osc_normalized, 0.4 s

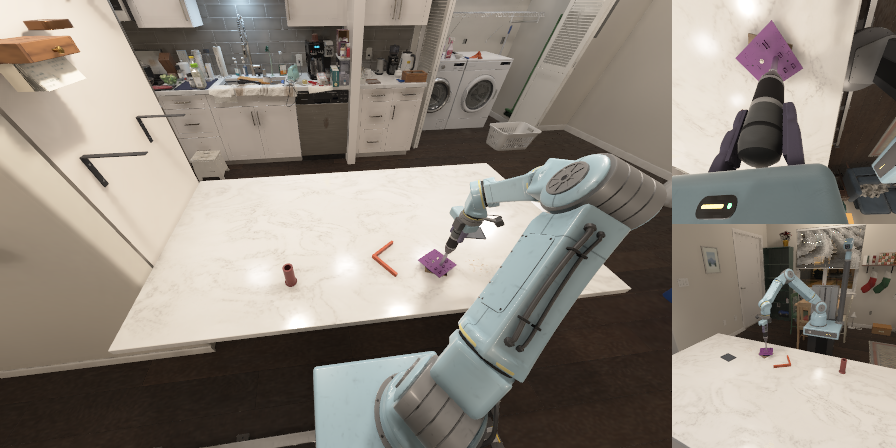R 498 -318 976, -1 -1 -100, -100 -3 1, 38. Base. Camera 21 175 1569, 71 -8 -70, -12 -99 0

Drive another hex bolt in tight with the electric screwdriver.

[-0.001, -0.003, -0.017, 0.000, 0.000, 0.000, 0.23, 0.000, 0.000, 0.000]
